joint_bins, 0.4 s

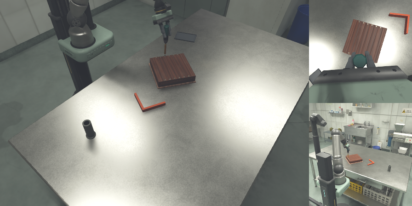R joints -47 21 -19 102 -23 39 61, 559 236 209, 48 -12 -87, -24 -97 0, 28. Torso joints 430. Base. Camera 1251 -703 933, -42 51 -75, 76 64 0

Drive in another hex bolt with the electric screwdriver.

128 132 127 131 127 121 130 0 128 128 128 128
